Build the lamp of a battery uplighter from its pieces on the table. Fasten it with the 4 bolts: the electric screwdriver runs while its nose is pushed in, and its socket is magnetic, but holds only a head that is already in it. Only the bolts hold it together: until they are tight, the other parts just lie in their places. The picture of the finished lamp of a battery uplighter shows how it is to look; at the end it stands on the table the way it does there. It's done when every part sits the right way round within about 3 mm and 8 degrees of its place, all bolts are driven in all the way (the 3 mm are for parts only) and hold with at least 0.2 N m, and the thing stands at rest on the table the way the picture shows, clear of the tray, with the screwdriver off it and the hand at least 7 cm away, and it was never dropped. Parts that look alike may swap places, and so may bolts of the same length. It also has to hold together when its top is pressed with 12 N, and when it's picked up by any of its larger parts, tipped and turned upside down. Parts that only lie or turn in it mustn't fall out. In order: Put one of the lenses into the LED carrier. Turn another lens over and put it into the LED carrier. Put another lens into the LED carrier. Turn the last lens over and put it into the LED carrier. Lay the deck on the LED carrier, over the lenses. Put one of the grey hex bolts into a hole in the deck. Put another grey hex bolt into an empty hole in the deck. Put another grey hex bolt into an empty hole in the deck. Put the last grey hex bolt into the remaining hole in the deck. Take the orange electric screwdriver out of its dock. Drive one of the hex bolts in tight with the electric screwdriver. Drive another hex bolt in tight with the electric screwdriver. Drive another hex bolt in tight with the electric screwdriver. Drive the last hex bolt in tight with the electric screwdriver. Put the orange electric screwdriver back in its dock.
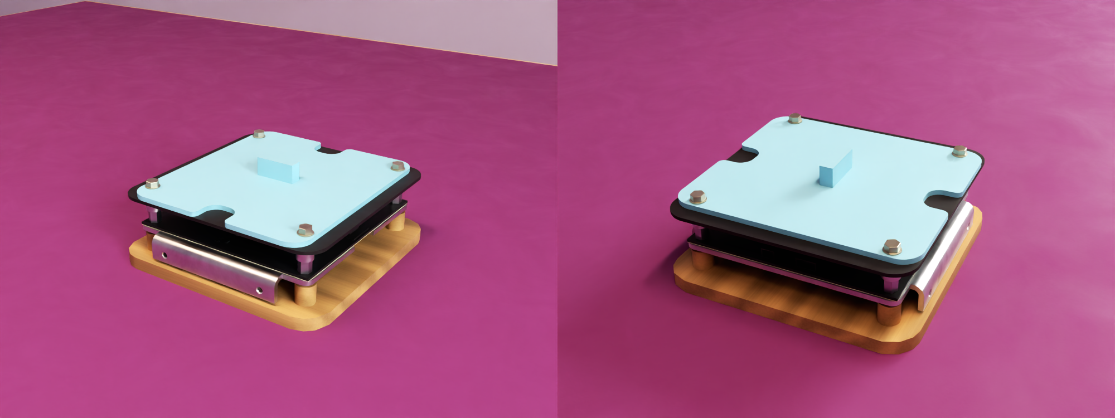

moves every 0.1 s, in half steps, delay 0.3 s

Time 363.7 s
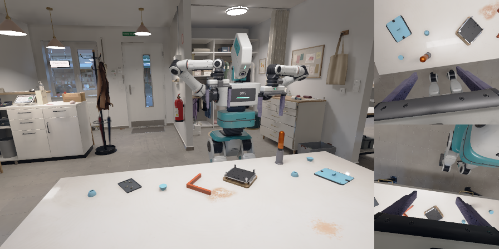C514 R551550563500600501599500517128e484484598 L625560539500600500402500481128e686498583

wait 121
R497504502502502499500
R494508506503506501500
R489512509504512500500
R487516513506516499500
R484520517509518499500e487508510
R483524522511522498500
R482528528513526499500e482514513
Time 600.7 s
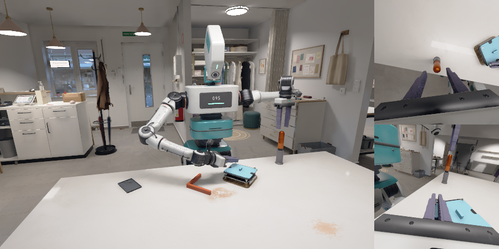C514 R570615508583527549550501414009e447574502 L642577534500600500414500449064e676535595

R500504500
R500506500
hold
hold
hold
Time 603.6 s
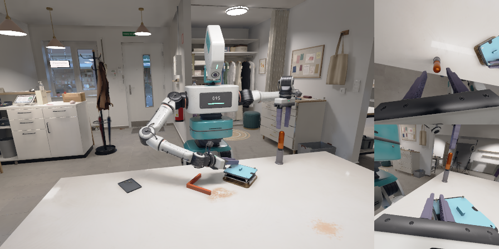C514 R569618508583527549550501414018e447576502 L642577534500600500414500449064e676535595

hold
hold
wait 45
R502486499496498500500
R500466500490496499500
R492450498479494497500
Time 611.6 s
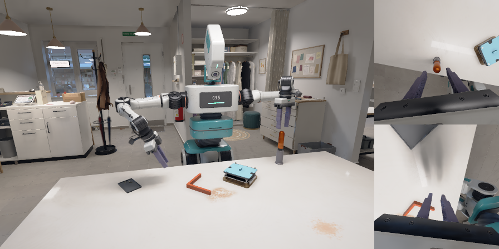C514 R468612489536591522494479598032e406537539 L642577534500600500414500449064e676535595

R431506487476452508500
R429504488478452507500
R427504489481450507503
R428504486482450509500
R429502480483450511504e497498514
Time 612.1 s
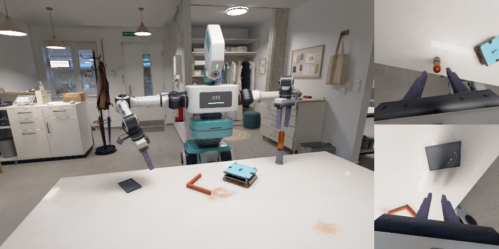C514 R449614485523596514451499587032e405534544 L642577534500600500414500449064e676535595

R429506480483448511500
R431512484486448511500
R437526490487450513500
R444538490489452512500
R460540492492460510500
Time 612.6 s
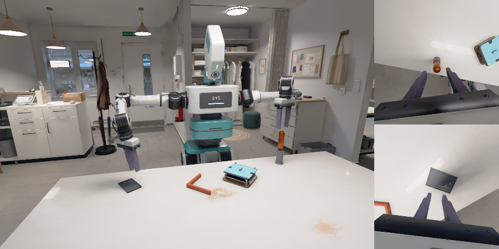C514 R429615480510599506416505554036e404532547 L642577534500600500414500449064e676536595

R475536494494472509500
R489520497496486505500
hold
R500500500
hold
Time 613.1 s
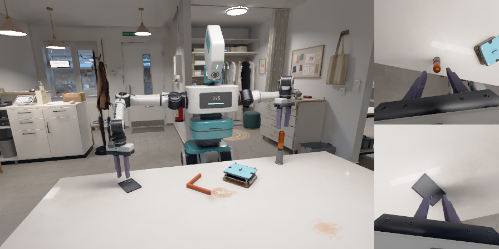C514 R417625478500600500402500521036e404532547 L642577534500600500414500449064e676536595

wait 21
R500508500500502500482
R500522500500506500500
R500528500500506500477
R500524500
R501520502500502500500
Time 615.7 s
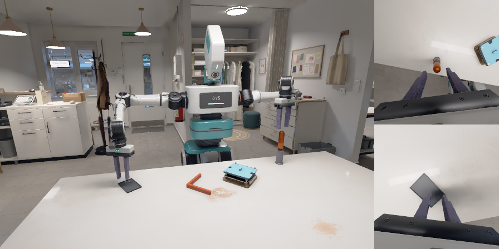C514 R417626478500600499402500521036e404533547 L642577534500600500414500449064e676536595

R499516503
R498514501
R500512500
R501510502
hold
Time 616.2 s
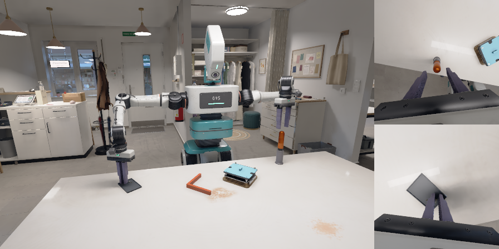C514 R417632478500600500403500524013e405534545 L642577534500600500414500449064e676536595

hold
R500504500500500500488
hold
hold
hold
hold
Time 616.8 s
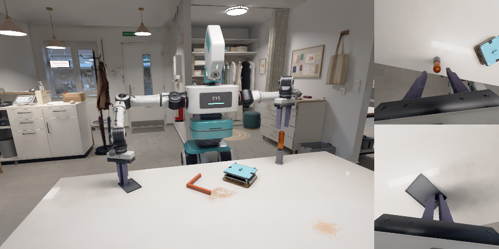C514 R417633478500600499403500524012e405534545 L642577534500600500414500449064e676535595

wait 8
R501490502502502499500
R503472501502506499500
R506442499502514496500
R513420499503520493500
R532424499506532491500
R553446498511544488500
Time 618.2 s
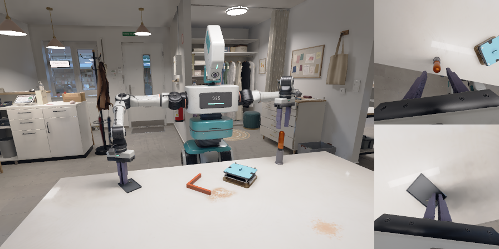C514 R418629478500600500404500527009e404533547 L642577534500600500414500449064e676536595

R568470496514550489500
R575488496514550489500
R578496496516550488500
R576496497517550489500
R577496495518550491500
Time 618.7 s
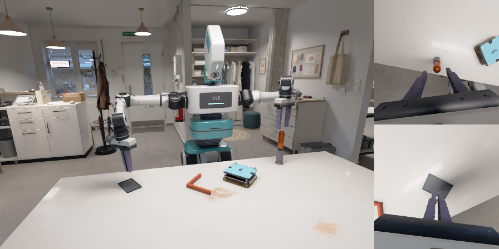C514 R430614478510599506421504561009e405534544 L642577534500600500414500449064e676535595

R577498492521550492500e512518462
R576498493521550492500
R574498494522550493500
R575494496525548494500
R574490494525548494500e516514464
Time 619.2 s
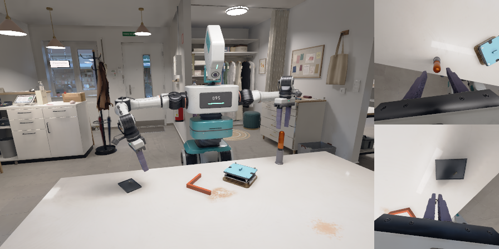C514 R452613476524596515458496590009e408540534 L642577534500600500414500449064e676534595

R574490494526548496500
R575492496527548498500
R578494496528546496500
R581492494528544496500
R580492493532544499500e526514458
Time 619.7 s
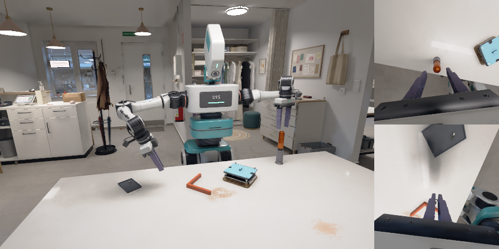C514 R472611475537590523501475597009e412545525 L642577534500600500414500449064e676535595

R578492489533544501500
R575492489533544501500
R572494495535542499500
R573496497536540501500
R576496493536540501500
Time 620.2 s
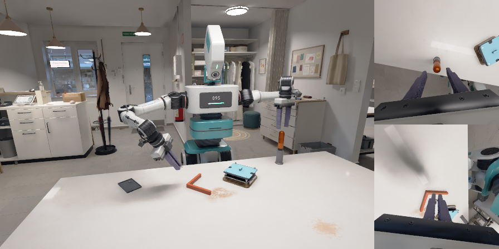C514 R494609473549582530538448577009e420549514 L642577534500600500414500449064e676535595

R575496491537538503500
R574494494540538504500
R576492493540536504500
R576492493540536504500e538508470
R576492493541534505500
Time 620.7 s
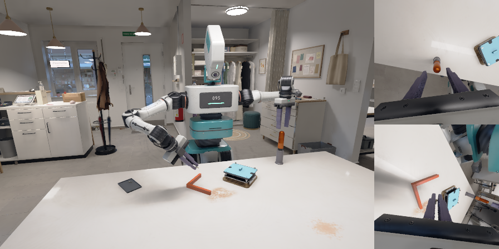C514 R515607471560571537561429535009e429555505 L642577534500600500414500449064e676535595

R574492494542532507500
R574492494544532506500
R572490491544530506500
R572492491545528508500
R576492493545528508500
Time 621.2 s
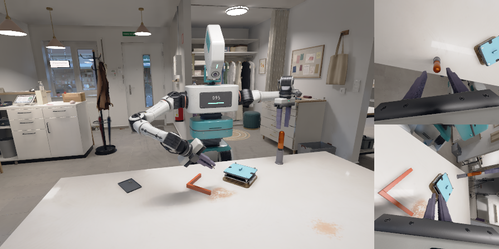C514 R535605470569559542569429485009e441558497 L642577534500600500414500449064e676535595

R576492493546526509500
R573494492547524508500e553506479
R570500494547524508500
R567510498549522510500
R561524507549520510500e553536502
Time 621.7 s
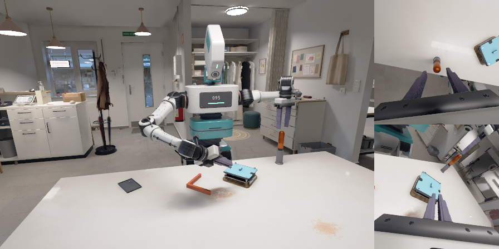C514 R556603468576545547564452441009e456561491 L642577534500600500414500449064e676535595

R552540512547518511500
R538542512540516508500
R523536511529510505500e527536514
R511522507517506504500
R505510504
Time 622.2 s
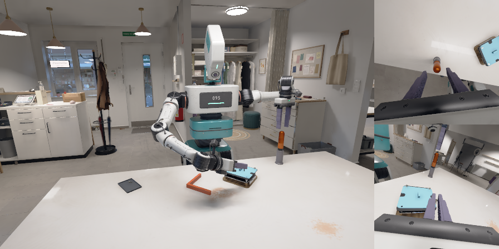C514 R572609469582530549554491416009e470570491 L642577534500600500414500449064e676535595

hold
R500500500
hold
hold
hold
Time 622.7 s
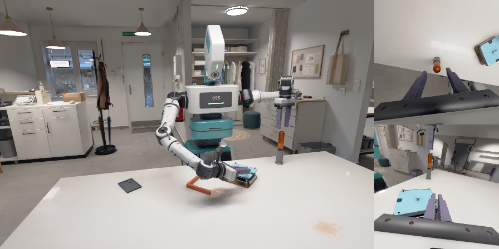C514 R575613470583527549551501414009e472573492 L642577534500600500414500449064e676535595

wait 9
R501504497
R500510493
R500510496
R499506498
R498504501
R499506503
hold
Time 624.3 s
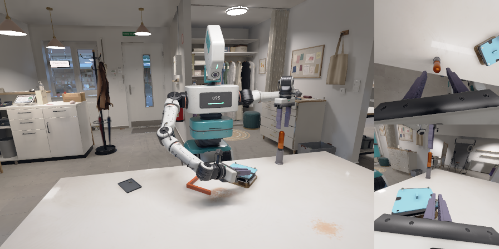C514 R574615469583527549551502414009e473573492 L642577534500600500414500449064e676535595

R498502501
R500502500
R500504500
R500504500
R500506500
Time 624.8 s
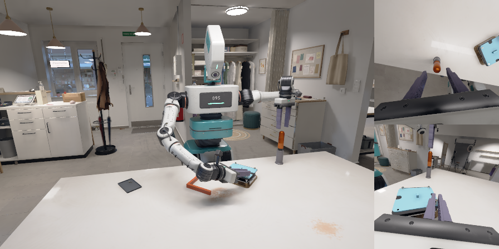C514 R574616470583527549551501414009e473574493 L642577534500600500414500449064e676535595

hold
hold
hold
hold
hold
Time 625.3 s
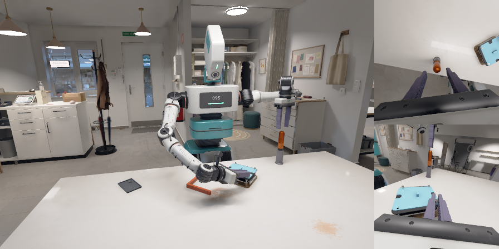C514 R574617470583527549551501414009e474574493 L642577534500600500414500449064e676535595

hold
R500502500
R500504500
R500506500
R500506500
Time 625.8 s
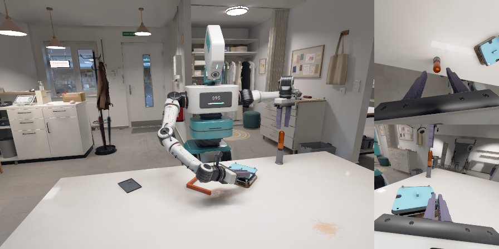C514 R574617470583527549551501414009e474574493 L642577534500600500414500449064e676535595

hold
hold
hold
hold
hold
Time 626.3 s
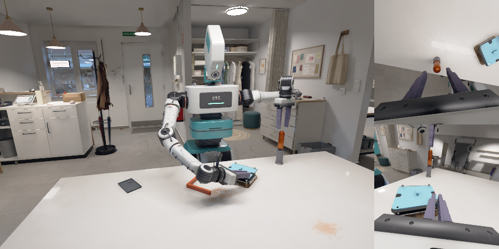C514 R574618470583527549551501414009e475575493 L642577534500600500414500449064e676535595

hold
R500500500500500500514
R500500500500500500509
hold
hold
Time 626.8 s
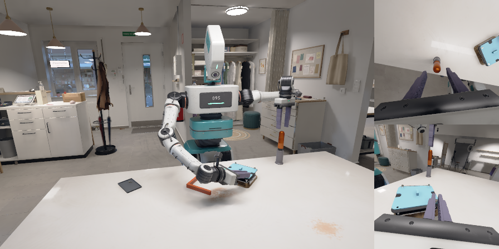C514 R574618470583527549551501414009e475575493 L642577534500600500414500449064e676535595

hold
hold
hold
R500500500500500500505
hold
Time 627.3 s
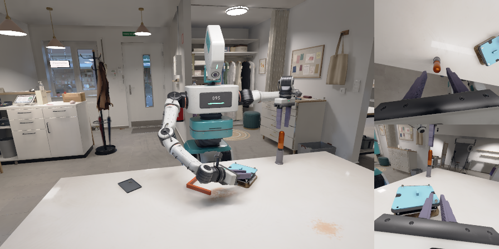C514 R574618470583527549551501414023e475575493 L642577534500600500414500449064e676535595

hold
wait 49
R500496500
R501482502496500500500
R497464502490498499500
R484448505483494499500
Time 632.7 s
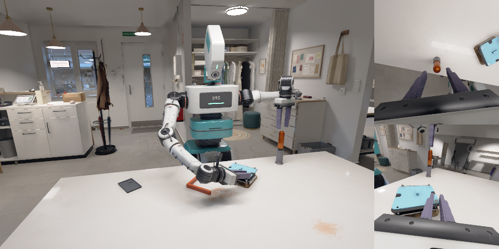C514 R574617470583527549551501414018e474575493 L642577534500600500414500449064e676535595

R465446505473492498505
R434466503461488498500
R408490503454482498503
R400504506452478499500e423470517
R401508507451476500505
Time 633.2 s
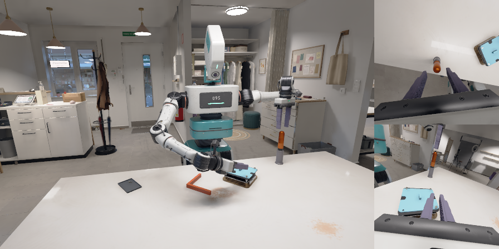C514 R566607471580537547555482419018e460568492 L642577534500600500414500449064e676535595

R399508508451474500500
R398506509453472501503
R396508511456470501500
R395510509456468501500e439470535
R392508508457466503500
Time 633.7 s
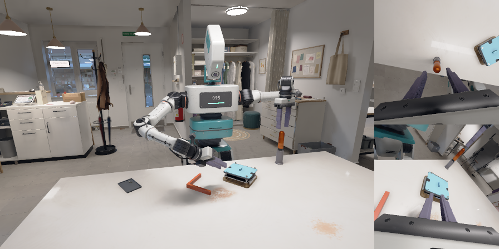C514 R539608472571557541570450449023e439561499 L642577534500600500414500449064e676535595

R389508510458466505503
R391508511460464504500
R395508509461462505500
R397508508462460507500
R397508508465460508503
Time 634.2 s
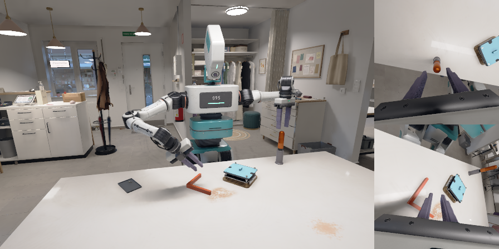C514 R509610475558575534580440497026e423553511 L642577534500600500414500449064e676535595

R394508507468458508500
R392508504468458508500
R393508505469456510500
R393508510470454512503
R393508510472454512500
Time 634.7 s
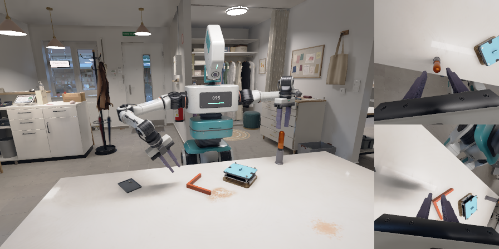C514 R480612476541588524575452546029e413546524 L642577534500600500414500449064e676535595

R392506508475454513500
R391504506476454515500
R392504504477452516503
R394506504480452517500
R400514506482452516500
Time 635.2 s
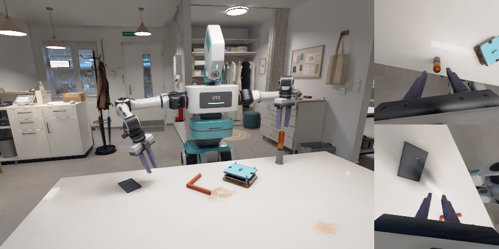C514 R450614479522597514550477583032e406538538 L642577534500600500414500449064e676535595

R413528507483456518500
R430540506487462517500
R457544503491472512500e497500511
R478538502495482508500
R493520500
